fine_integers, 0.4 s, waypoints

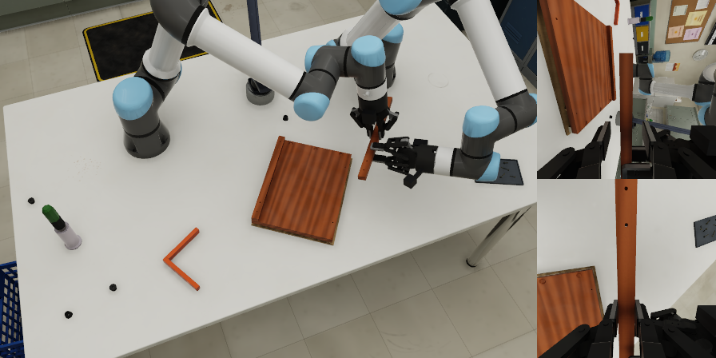R 421 195 197, 18 19 -97, 65 71 26, 20. L 486 176 185, -64 -72 -26, -17 -19 97, 43. Camera 1102 -385 1228, -52 19 -83, 35 94 0
42131,19459,19719,10927,28169,3644,1994,48611,17578,18457,17411,-6653,-5118,4265

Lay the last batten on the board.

46341,6140,12216,9820,29761,258,10,54416,31985,17928,19130,-10953,-2455,962
